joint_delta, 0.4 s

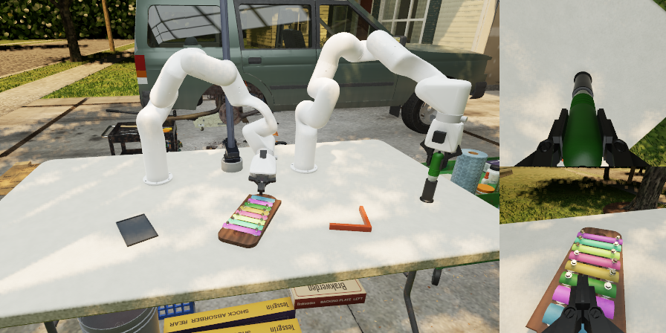R joints 82 32 -1 121 -74 74 150, 340 67 829, 90 -26 -36, -27 -96 2, 0. L joints -96 20 55 112 -19 58 88, 420 695 923, 0 0 -100, 87 49 0, 35. Camera 1308 -144 1360, -90 16 -41, 17 99 0

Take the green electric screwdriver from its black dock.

R505515498494496508522500 L499499501499501501499465
